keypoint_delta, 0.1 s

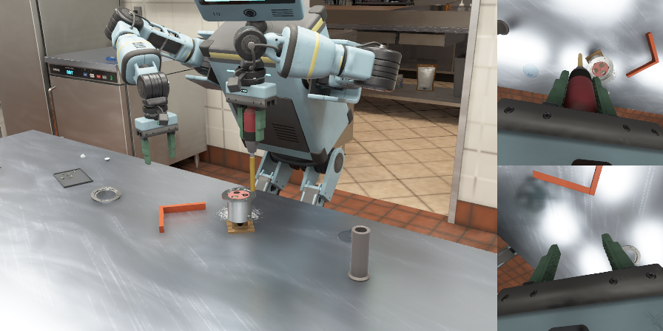R -271 485 1426, 0 100 2, -80 1 -60, 67. L -3 347 1167, -1 100 1, -79 -1 61, 36. Base. Camera 630, -1 34 94, 100 3 0

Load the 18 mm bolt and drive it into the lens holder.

R478503513503499504496499498 L500499501508500493492500505 B500500500
